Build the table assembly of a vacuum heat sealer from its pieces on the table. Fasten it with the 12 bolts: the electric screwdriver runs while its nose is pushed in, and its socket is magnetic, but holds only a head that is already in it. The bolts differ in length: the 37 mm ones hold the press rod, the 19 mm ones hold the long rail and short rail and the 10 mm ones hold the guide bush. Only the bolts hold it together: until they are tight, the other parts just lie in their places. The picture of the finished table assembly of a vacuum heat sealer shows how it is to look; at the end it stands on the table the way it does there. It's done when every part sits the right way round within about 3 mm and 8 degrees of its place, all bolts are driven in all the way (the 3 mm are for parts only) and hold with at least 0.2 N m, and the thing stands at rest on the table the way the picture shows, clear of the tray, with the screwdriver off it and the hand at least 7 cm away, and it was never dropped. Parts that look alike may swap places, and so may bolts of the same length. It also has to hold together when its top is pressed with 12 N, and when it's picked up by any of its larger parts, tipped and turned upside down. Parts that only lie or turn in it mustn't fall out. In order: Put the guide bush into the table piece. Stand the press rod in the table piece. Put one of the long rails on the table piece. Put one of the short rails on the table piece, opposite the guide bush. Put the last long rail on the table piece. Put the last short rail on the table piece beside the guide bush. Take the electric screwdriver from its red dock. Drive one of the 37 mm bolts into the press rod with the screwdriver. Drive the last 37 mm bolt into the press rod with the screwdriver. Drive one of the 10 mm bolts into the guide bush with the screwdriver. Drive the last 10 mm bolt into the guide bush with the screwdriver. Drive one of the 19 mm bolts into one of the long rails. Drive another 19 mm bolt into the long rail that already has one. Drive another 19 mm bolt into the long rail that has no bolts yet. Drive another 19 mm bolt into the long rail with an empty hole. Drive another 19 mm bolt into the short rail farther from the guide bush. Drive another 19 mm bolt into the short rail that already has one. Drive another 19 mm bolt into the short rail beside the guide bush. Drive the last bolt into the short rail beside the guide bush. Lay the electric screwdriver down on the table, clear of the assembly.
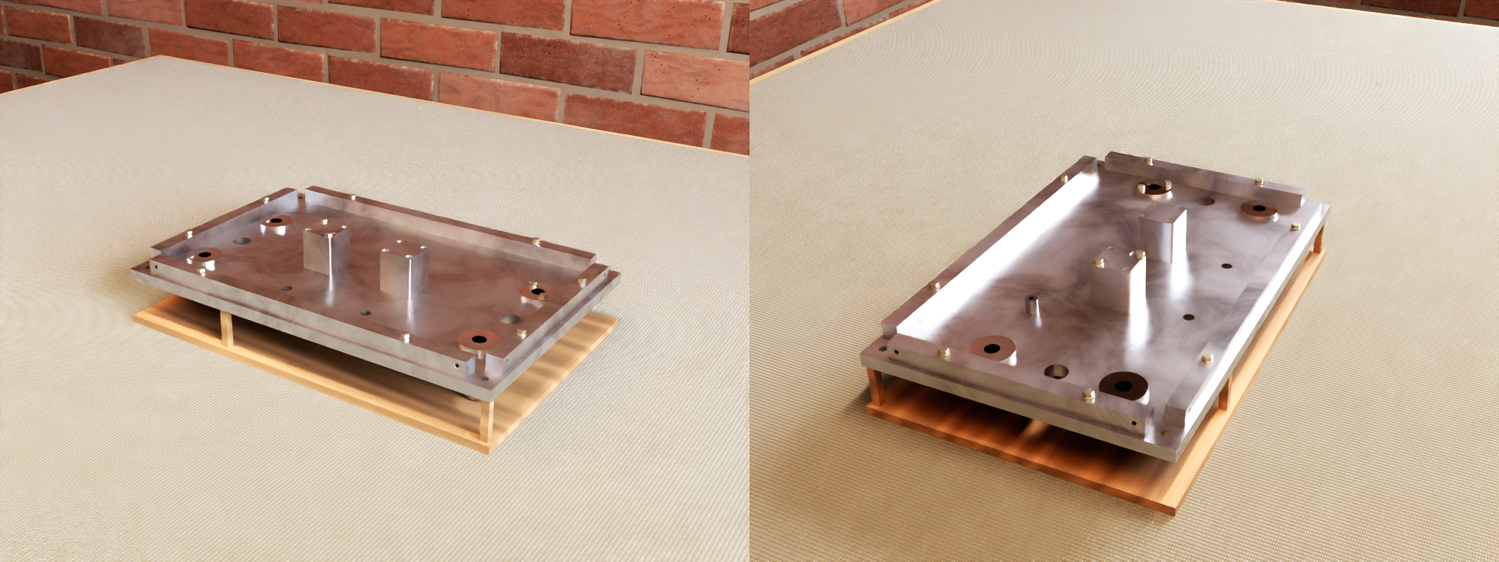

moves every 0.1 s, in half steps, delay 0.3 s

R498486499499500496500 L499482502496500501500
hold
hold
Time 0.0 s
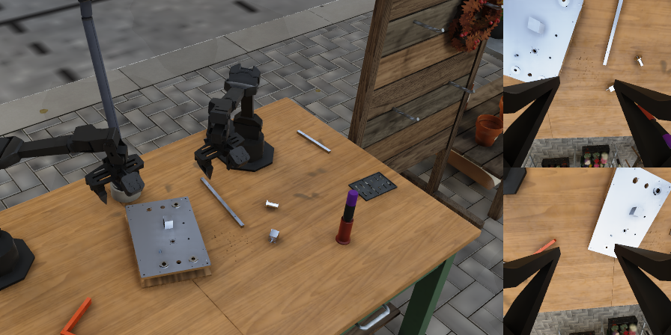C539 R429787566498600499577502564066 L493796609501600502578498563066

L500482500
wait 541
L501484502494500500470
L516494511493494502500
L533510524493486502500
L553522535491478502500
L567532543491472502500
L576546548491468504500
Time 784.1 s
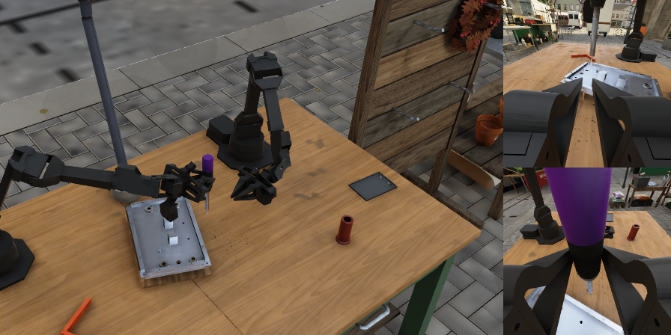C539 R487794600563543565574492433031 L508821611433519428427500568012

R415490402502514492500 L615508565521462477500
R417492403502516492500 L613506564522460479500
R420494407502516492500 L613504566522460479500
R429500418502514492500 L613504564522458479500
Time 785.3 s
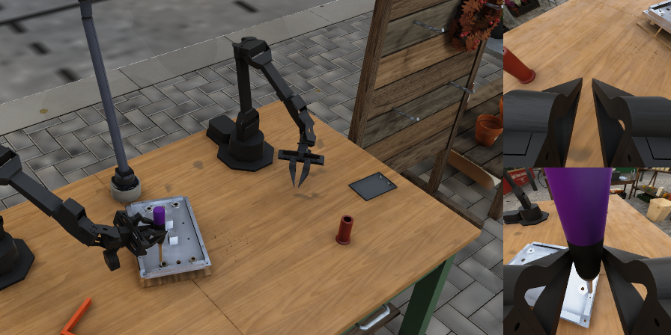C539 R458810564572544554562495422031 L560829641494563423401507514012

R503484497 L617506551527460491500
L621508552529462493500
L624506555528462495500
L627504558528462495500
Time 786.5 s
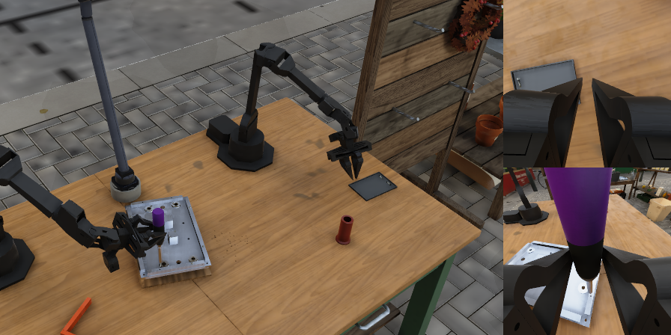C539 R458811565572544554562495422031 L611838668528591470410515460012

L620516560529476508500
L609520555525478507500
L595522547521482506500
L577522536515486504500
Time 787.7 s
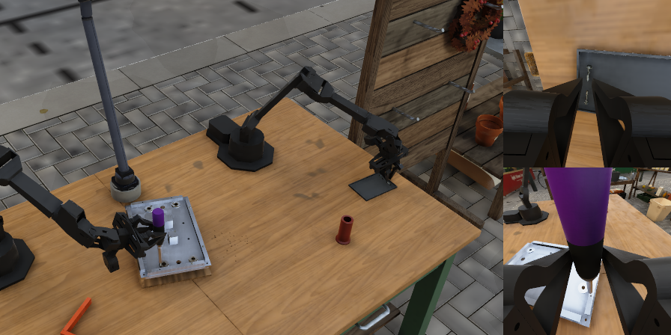C539 R458812565572544554562495422031 L644853686518598507419518444012

hold
hold
hold
hold
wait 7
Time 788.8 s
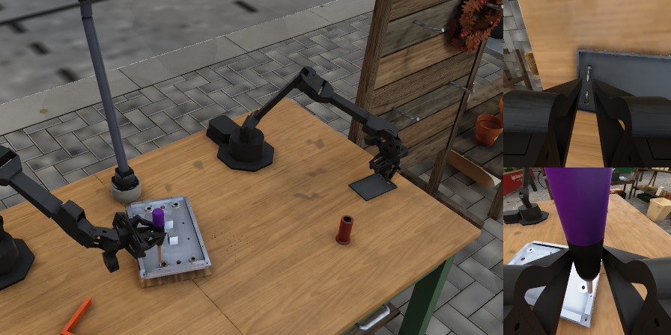C539 R458812565572544554562495422031 L644853686518598507419518444012

hold
hold
hold
hold
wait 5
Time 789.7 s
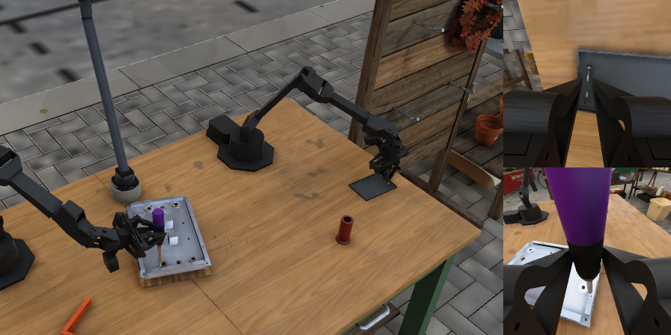C539 R458812565572544554562495422031 L644853686518598507419518444012

hold
hold
hold
hold
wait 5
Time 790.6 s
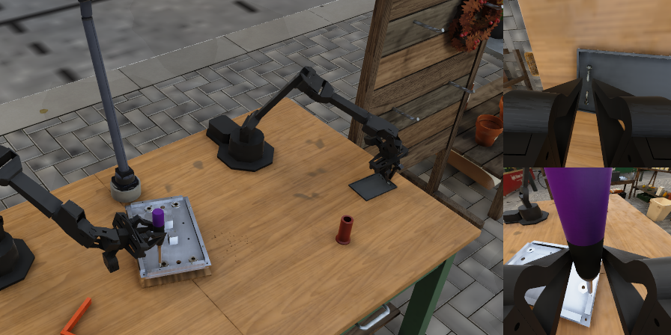C539 R458812565572544554562495422031 L644854686518598507420518444012

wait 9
R503482497 L510486501499502496500
R503486497501500496500 L517488492500510494500
R503490497 L518492488500514494500
R503494497 L513498489
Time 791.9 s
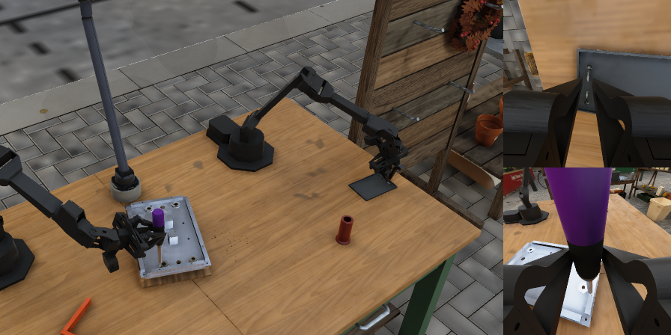C539 R458812565572544554562495422031 L644854686518598507420518444012

R501494496 L508498492
R502494494 L506498493499504496500
R502492494 L502500494
R504490495 L502500494
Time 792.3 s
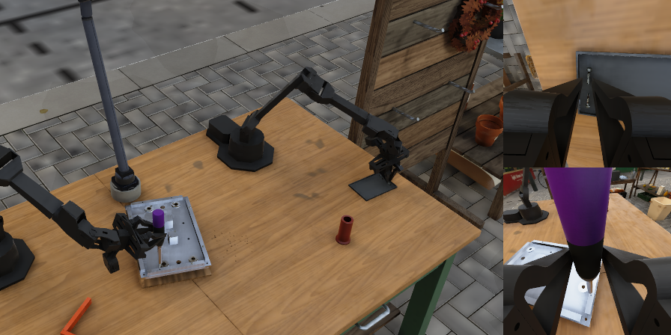C539 R458813565571544555562496422031 L644855685518598506417519447012

R503488497 L502498494
R502488499501500496500 L500498494
R502486501 L500498494
R504486501 L500496494500502500500
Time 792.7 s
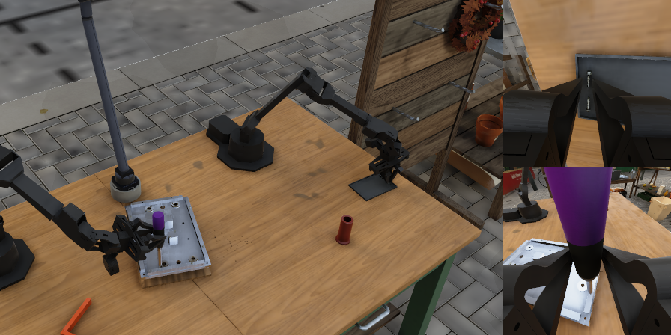C539 R458814564571544555562496422031 L645856685519598506417519448012

L500496494500502500488
hold
hold
hold
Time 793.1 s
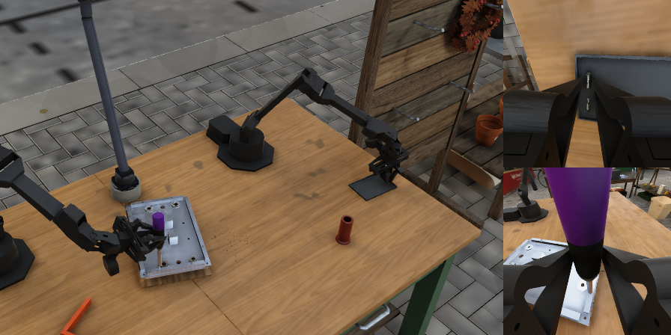C539 R458815564571544555563496422031 L645857685519598506417519448012

hold
hold
hold
hold
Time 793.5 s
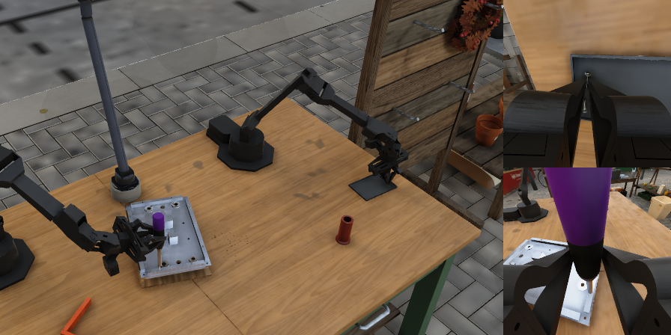C539 R458815564571544555563496422031 L644857684518598506416518448002

hold
hold
hold
hold
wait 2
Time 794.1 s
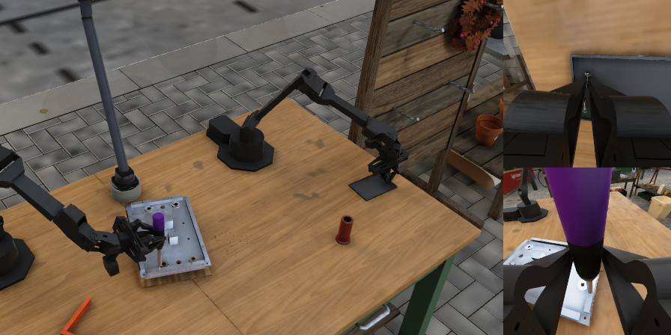C539 R458815564571544555563496422031 L644857684518598506416518448002

hold
hold
hold
hold
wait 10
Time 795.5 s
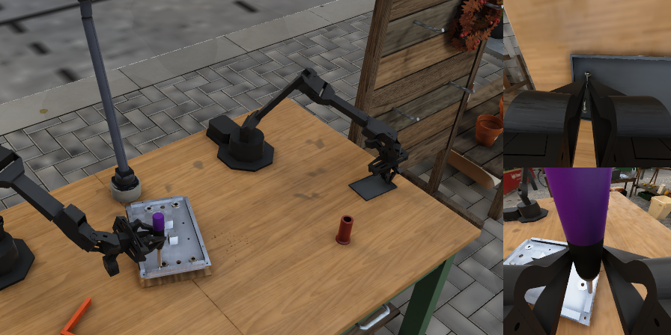C539 R458815564571544555563496422031 L644857684518598506416518448002

hold
hold
hold
hold
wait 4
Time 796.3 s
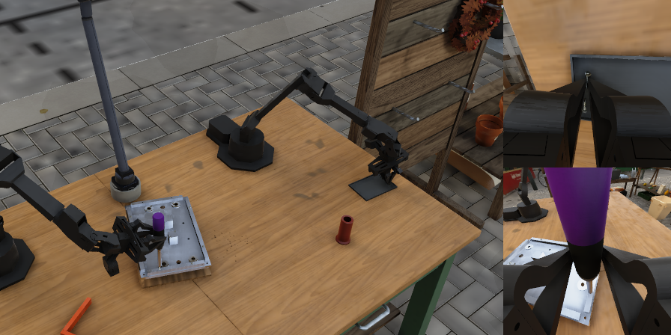C539 R458815564571544555563496422031 L644857684518598506416518448002

hold
hold
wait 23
R504480501
hold
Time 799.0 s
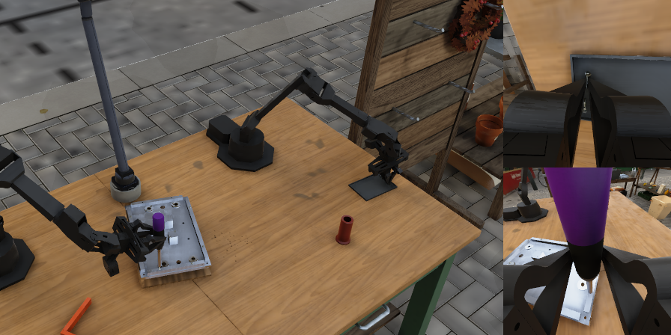C539 R458815564571544555563496422031 L644857684518598506416518448002

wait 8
L504486499499502496500
R504484501 L497460495495504495500
R504486501 L487434488492506492500
R502490501502500494500 L469410477486512490500
R502494501 L454396465481516486500
R500498500501500496500 L433402450475522485500
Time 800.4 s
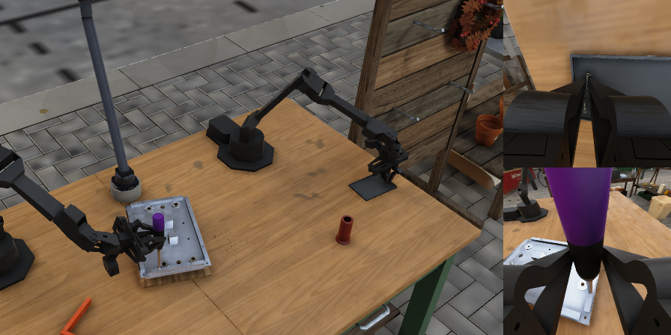C539 R458815564571544555563496422031 L643856684518598505416518449002

R500502500501500498500 L416420437471526486500
R500504500 L401438431468528487500
R498508501500500500500 L393450429468530487500
R496514501499500502500 L390456431468532489500
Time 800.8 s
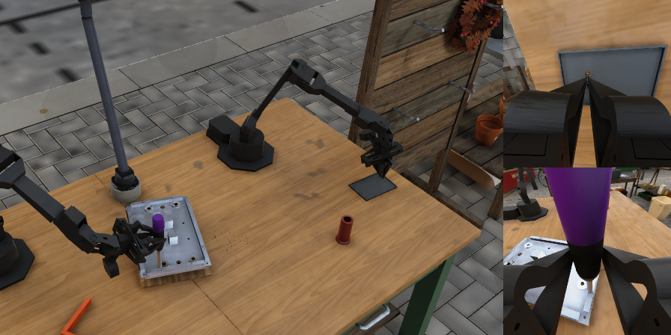C539 R458817565571544555563495423031 L635847680521598495412516454002

R496518501499498504500 L390458433467532491500
R496518501 L392460433467534493500
L391464435467534493500
L394466434468534495500
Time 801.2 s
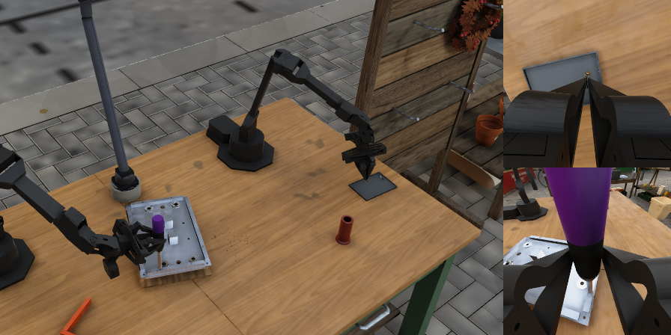C539 R458817565571544555563495422031 L618842670521595476406513468002

L396468434468534497500
R496516501 L395468436469536500500
L395466438469536500500
R496514501 L394466440470538502500
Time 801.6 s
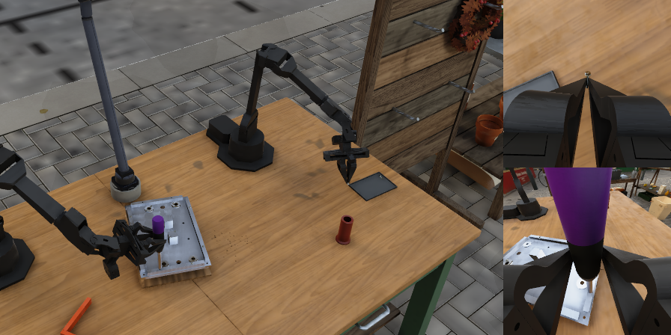C539 R458818565571544555563495423031 L601840661515590458402510485002

L396464440470538502500
R496514501 L396468440472540505500
L398470441471540507500
L397476443471540509500
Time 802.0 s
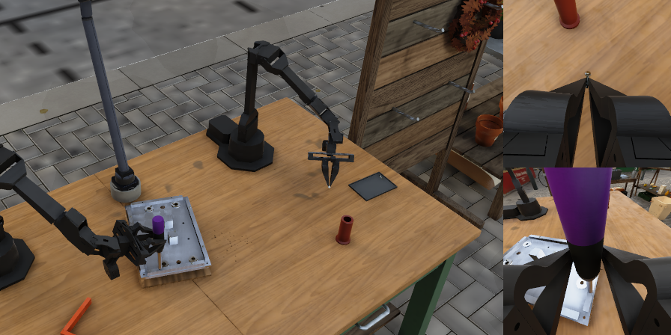C539 R458818565571544555563495423031 L585837652503582443400507504002

L397478445473540509500
R496514499 L397478445474540512500
L397478445473540513500
R496516499 L398480441473540513500
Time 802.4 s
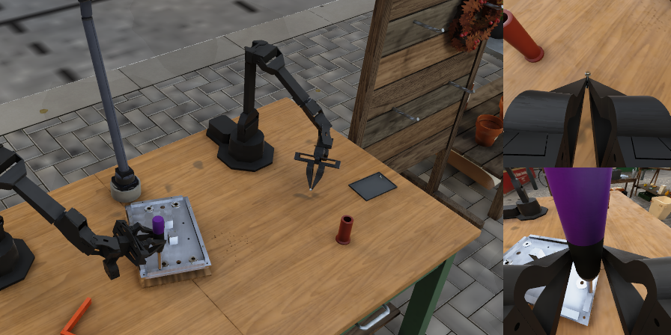C539 R458818565571544555563495423031 L569835643486574434403504525002

L399480437475540516500
R496516499 L398478435475540516500
L396476432475540516500
L395468430473540515500
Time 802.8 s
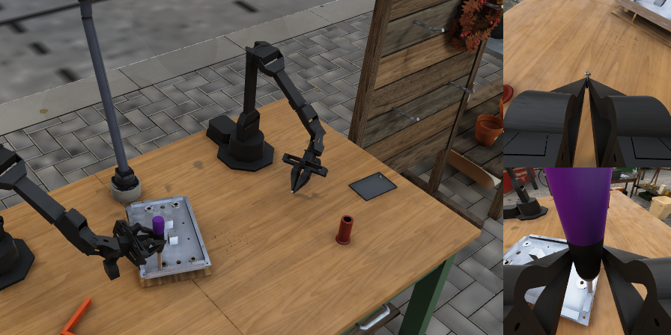C539 R458818565571544555563495423031 L553833635467563430411503545002

L393466429474540518500
L390464431474540520500
R496514501 L389466430475540522500
L389466428475538524500
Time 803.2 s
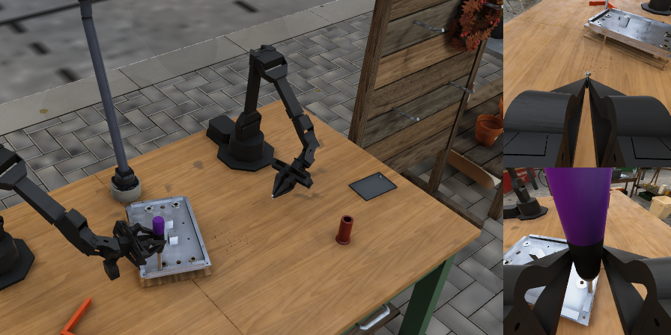C539 R458819565571544555563496423031 L536831626446551433423501563002

L387468428477536525500
L389466430477534525500
R494516500 L394466434479532525500
L404468443481528524500
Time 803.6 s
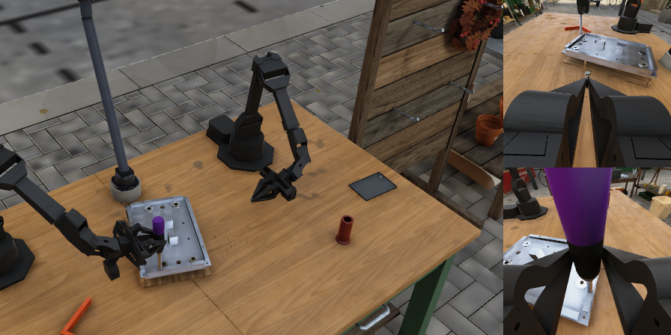C539 R458819565571544555563496423031 L519828616427536442437501578002

R496516501 L418472451482524522500
R496516501 L433474459485518519500
L449476465486514513500
R496516501 L464478473489508509500
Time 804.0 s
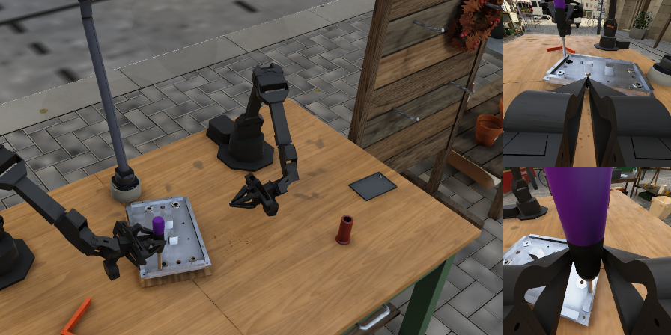C539 R458819565571544555563495423031 L503825607415521453451500587002

L477482479
R494516500 L487484486493502504500
L492484490493502502500
R494516500 L496484491
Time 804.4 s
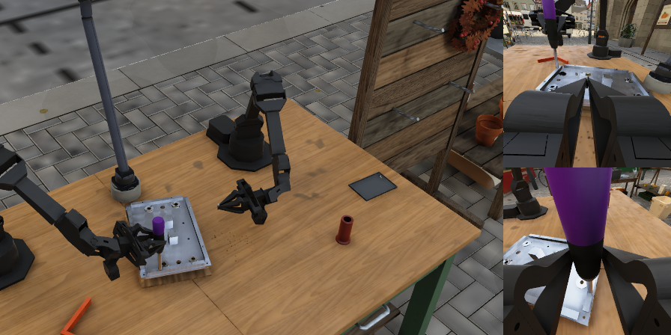C539 R458819565571544555563495423031 L495824603410513458458500591002

R494518500
hold
hold
hold
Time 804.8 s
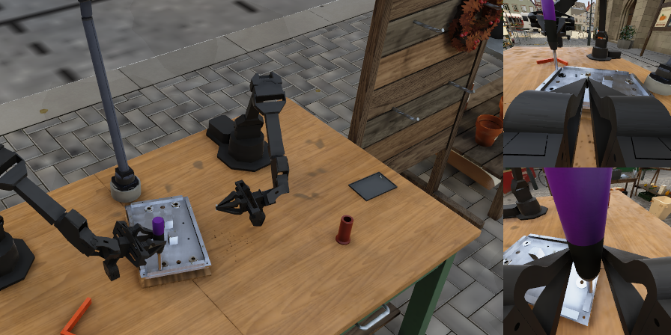C539 R458819565571544556563495423031 L494825602410512459458500591002

R496516501
hold
hold
hold
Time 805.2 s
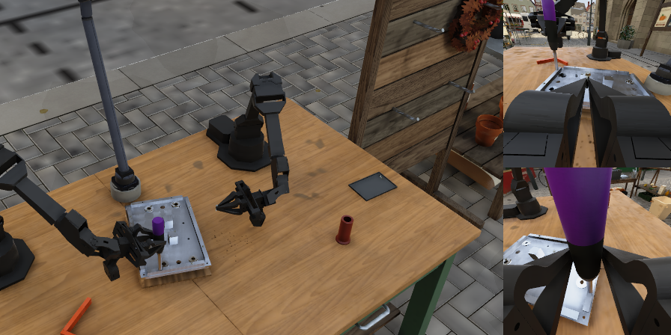C539 R458819565571544556563495423031 L494825602410512459458500591002

hold
hold
hold
hold
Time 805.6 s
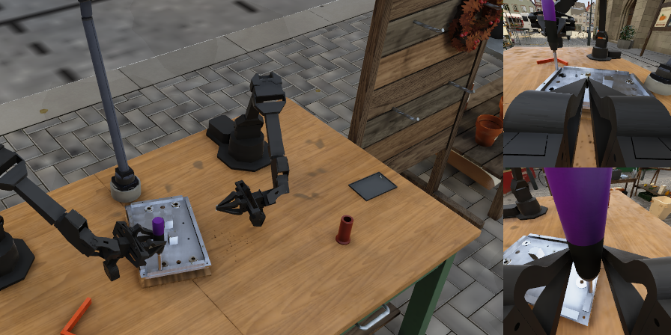C539 R458819565571544556563495423031 L494825602410512459458500591002

hold
hold
hold
hold
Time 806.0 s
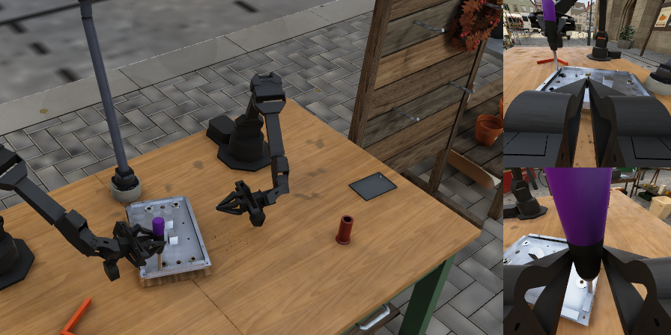C539 R458819565571544555563495423031 L494825602410512459458500591002

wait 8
R499498498498500499500
R504476493497500495500
R506462491498502491500
R508452492499502489500
R508448492
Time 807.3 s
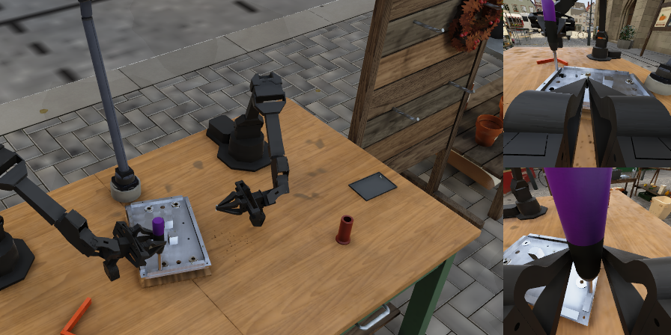C539 R458819565571544555563495423031 L494824602410512459458500591002

R508442492
R508428494
R508414494
R505404495497502487500
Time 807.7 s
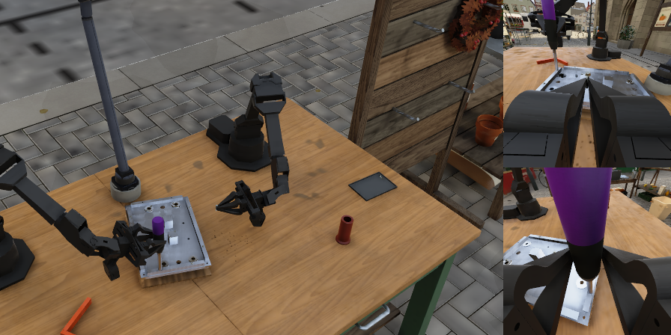C539 R458819565571544556563495423031 L494824602410512459458500591002

R505404495495502486500
R504414495
hold
hold
